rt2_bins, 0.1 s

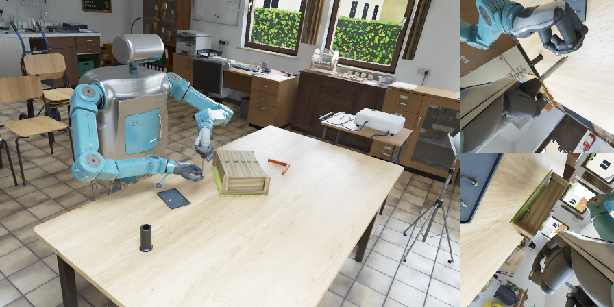R 492 26 131, 97 14 -20, -14 99 2, 0, tips 18 40 106, 19 50 107, 7 44 66. L 549 16 262, 95 -13 -29, 22 93 30, 0, tips 37 -65 102, 20 -34 72, 5 -34 71. Base. Camera 1308 -997 841, -51 76 -40, 80 59 10

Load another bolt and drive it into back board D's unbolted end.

0 120 126 127 127 133 125 255 128 126 129 128 132 129 128 128 128 125 142 127 130 130 139 255 128 128 128 128 128 128 128 128 128 128 128 128
